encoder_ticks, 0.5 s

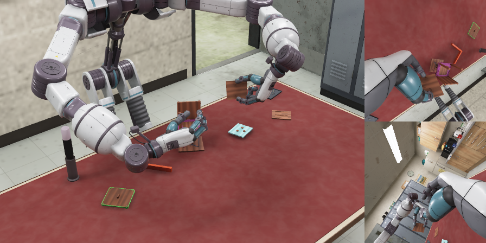R joints 97 48 -101 66 -154 -69 -30, 794 -207 336, -43 88 21, 90 42 10, 28, tips 21 34 153, 33 82 154, 9 82 154. L joints 107 37 -93 72 124 -97 41, 679 144 272, -92 -27 -30, -36 22 91, 34, tips 22 -20 154, 22 -93 154, 8 -56 79. Torso joints 487. Base. Camera 1909 -1136 1180, -67 53 -51, 63 78 -2
3156,2590,897,2795,298,1263,1705,28,21,34,153,33,82,154,9,82,154,3261,2474,991,2871,3454,949,2509,34,22,-20,154,22,-93,154,8,-56,79,487,0,0,2048

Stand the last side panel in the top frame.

3206,2500,784,2739,378,1229,1671,28,21,33,153,33,82,155,9,82,154,3286,2463,984,2849,3499,993,2746,19,22,-31,152,23,-81,153,8,-56,79,485,0,0,2048
